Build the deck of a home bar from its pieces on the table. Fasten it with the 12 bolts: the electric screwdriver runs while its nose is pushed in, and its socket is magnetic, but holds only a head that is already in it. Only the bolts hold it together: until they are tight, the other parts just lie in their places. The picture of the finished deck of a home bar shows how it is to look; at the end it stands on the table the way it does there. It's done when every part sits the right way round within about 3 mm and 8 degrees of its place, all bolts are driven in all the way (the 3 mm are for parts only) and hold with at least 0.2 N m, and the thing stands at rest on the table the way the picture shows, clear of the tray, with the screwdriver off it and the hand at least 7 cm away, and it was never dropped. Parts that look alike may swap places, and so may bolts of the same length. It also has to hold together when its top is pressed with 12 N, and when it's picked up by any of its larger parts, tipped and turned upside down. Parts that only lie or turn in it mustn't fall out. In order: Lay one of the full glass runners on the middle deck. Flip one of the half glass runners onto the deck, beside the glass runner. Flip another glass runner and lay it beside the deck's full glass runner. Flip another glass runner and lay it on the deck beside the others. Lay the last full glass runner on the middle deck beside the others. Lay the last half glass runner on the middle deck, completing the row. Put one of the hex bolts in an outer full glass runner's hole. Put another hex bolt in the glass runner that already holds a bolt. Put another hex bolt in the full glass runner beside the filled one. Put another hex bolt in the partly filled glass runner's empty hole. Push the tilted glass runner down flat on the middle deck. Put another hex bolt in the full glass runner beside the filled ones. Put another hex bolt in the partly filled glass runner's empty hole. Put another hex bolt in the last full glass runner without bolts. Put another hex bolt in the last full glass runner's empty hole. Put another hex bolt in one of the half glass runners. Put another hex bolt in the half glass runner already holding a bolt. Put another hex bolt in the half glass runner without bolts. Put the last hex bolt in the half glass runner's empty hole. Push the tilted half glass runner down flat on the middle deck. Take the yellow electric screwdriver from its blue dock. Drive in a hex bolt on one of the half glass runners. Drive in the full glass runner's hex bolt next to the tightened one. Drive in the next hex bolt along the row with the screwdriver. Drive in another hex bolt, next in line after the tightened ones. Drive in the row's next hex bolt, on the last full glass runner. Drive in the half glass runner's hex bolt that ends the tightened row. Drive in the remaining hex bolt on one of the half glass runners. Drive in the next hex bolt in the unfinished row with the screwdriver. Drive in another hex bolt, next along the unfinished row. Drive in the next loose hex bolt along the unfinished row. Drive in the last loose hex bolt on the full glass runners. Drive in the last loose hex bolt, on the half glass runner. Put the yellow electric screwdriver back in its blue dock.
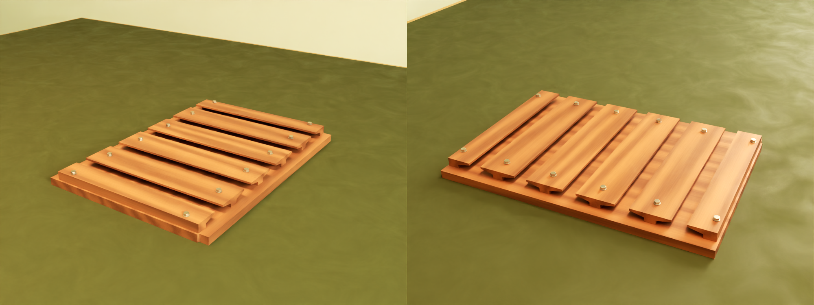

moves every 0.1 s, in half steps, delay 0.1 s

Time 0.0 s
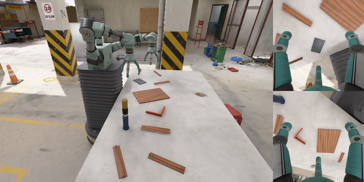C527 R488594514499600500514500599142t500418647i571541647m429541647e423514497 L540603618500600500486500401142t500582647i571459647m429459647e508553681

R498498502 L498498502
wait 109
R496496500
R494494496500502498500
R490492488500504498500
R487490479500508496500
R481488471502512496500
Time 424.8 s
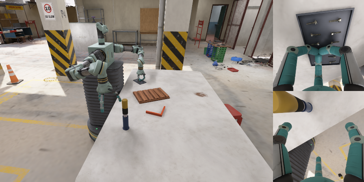C527 R455621445507600502405507469142t500418646i571541647m430541646e394583480 L513671649498600504448503414002t500509631i507496631m493496631e508592714

Lt500498499
L498494502
hold
hold
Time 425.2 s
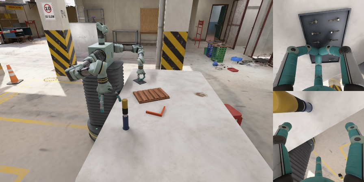C527 R455621445507600502405508469142t500418646i571541647m430541646e394583480 L513669649498600504448503414001t500509631i507496631m492496631e508591714

hold
hold
hold
hold
hold
hold
hold
hold
Lm504502497
Li496502497
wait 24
Li495502496
hold
L502496502
L510492506500498500500t500499500
L522488511500494500500
L545484522500488500500
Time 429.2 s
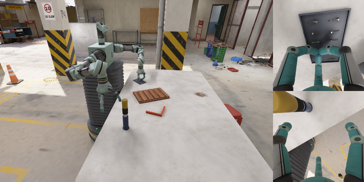C527 R455621445507600502405508469142t500418646i571541647m430541646e394583480 L513669649498600504448503414001t500509631i507496631m492495631e508590714

L565482530500478500500
L585486539500470500500
L590494541500466500500
L583506537500468500500
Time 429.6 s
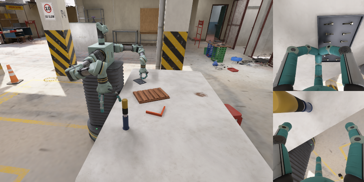C527 R455621445507600502405508469142t500418646i571541647m430541646e394583480 L521667653498600504456503410001t500509632i507496631m492496631e508589716

L565518530500474498500
L541526520500482498500
L522528511
L508522504
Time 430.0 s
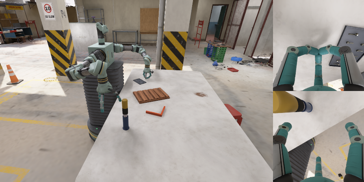C527 R455621445507600502405507469142t500418646i571541647m430541646e394583480 L533669657497600504470503405001t500509632i507496631m492496631e507590717

L502514502i497501497m503501498
L500508502t500499500i499500500m501500500
Lt500501500i501500500m499500500
Lt500502500i502499500m498499500
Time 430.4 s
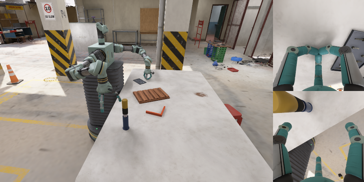C527 R455621445507600502405508469142t500418646i571541647m430541646e394583480 L534672658497600504472503404002t500509632i507495631m493495631e507592717

hold
Lt500502500
Lt500503500i503498501m498499501
L498496502m498499501
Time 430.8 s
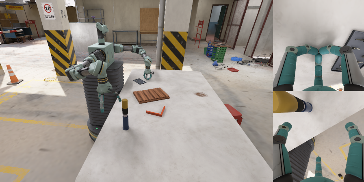C527 R455621445507600502405508469142t500418646i571541647m430541646e394583480 L534672658497600504472503404006t500511632i509495631m491494631e507592717

Lm498499501
L498492504500498500500t500501501m498499501
L498488504500490500500i501500501
L500486502500464500500
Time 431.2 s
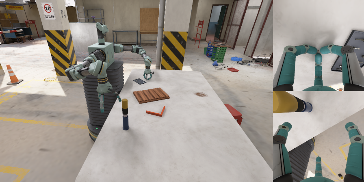C527 R455621445507600502405507469142t500418646i571541647m430541646e394583480 L534672658497600504472503404011t500514632i511493632m489493632e507592717

L502486500498434498500
L504490498498400496500
L506494498498378496500
L506496498500364494500
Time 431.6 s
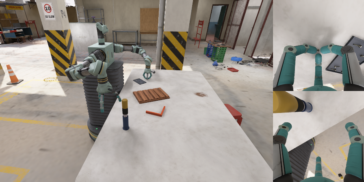C527 R455621445507600502405508469142t500418646i571541647m430541646e394583480 L534671658497600503498503400012t500514633i512493633m488493632e506592718

L506498498500358494500
L506496498500354494500
L506498498498354494500
L506496496500354492500
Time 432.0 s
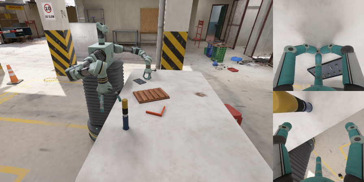C527 R455621445507600502405508469142t500418646i571541647m430541646e394583480 L535670657498600501565502424012t500514633i512493633m488493632e505597718

L506498496500354492500
L506498494502354490500
L506498494504354488500
L508496494507354486500
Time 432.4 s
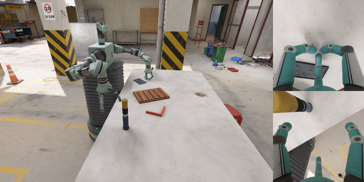C527 R455621445507600502405508469142t500418646i571541647m430541646e394583480 L537670657501600501599499490012t500514633i512493633m488493632e504602718

L508496494507354486500
L508496494506354488500e513512466
L508498496506360488500e517500467
L506496496506378490500e519490469
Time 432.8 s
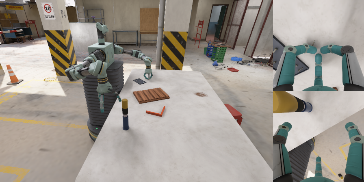C527 R455621445507600502405508469142t500418646i571541647m430541646e394583480 L538670656505600507579492561012t500514633i512493633m488493632e504607715

L504496498504404490500e517484475
L502496498504438494500
hold
hold
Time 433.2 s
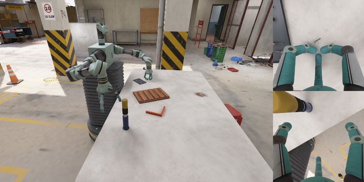C527 R455621445507600502405508469142t500418646i571541647m430541646e394584480 L539670655504599512533487593012t500514633i512493633m488493632e507605711

hold
hold
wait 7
L496498512498504500500
L489500526498510500500
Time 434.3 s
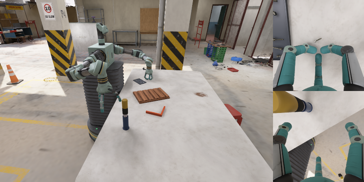C527 R455621445507600502405508469142t500418646i571541647m430541646e394584480 L539670655503599513528486595012t500514633i512493633m488493632e507604710

L482500541498514500500
L476502549498518500500
L478506543500518500500
L485512529
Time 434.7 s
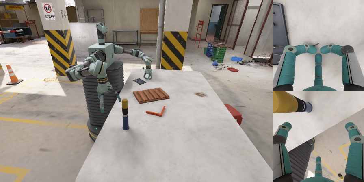C527 R455621445507600502405508469142t500418646i571541647m430541646e394584480 L538670659504599512533487593012t500514633i512493633m488493632e505604716

L491514516
L498514508
L498510504
L500508504
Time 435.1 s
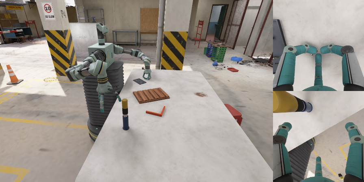C527 R455621445507600502405508469142t500418646i571541647m430541646e394584480 L536672663505599512538487591012t500514633i512493633m488493632e503605719

hold
hold
hold
Li500499501
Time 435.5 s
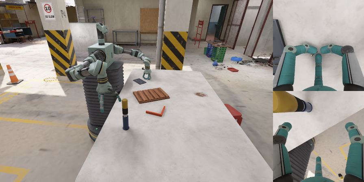C527 R455621445507600502405508469142t500418646i571541647m430541646e394584480 L536673663505599512539487591012t500514633i512494632m488493632e503605719

hold
Lm499499501
hold
Lt500499499i499500500m500500501
L498502502500498498500t500497498i497502498m503502498
L498502502500496498500t500495497i495503497m505503497
L498502502500498500500t500495497i494503496m506504496
L498498502500500500500t500498499i497501499m503502499
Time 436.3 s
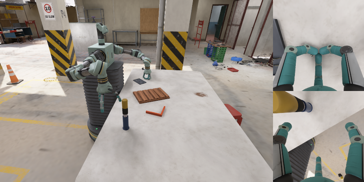C527 R455621445507600502405507469142t500418646i571541647m430541646e394584480 L536673663505599512538487592004t500510631i508495630m491495630e503605719

L498498502500500500500t500498499i497501499m503502499
L498496502500498500500t500500501i499500501m501500501
Lt500499500m501500500
Lt500499500
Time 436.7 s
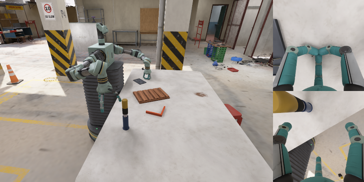C527 R455621445507600502405508469142t500418646i571541647m430541646e394584480 L536673663505599512537487592001t500509630i507496630m493496630e503606719

Li498501500m502501500
Li498501499
Lt500499500m502501499
Lt500498500
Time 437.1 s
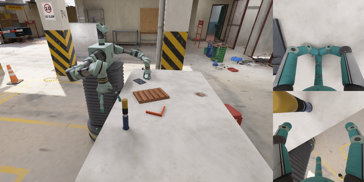C527 R455621445507600502405508469142t500418646i571541647m430541646e394584480 L536673663505599512537487592001t500509631i507496631m493496631e503605719

Lm502501499
Li497501499
Lt500498499
Lm503501499
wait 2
Lt500498499
L498500502
hold
Rt500502500i499499500m501499500
R502496510500502500500
R505498522502504500500t500503500i499499500m502499500 L498498502
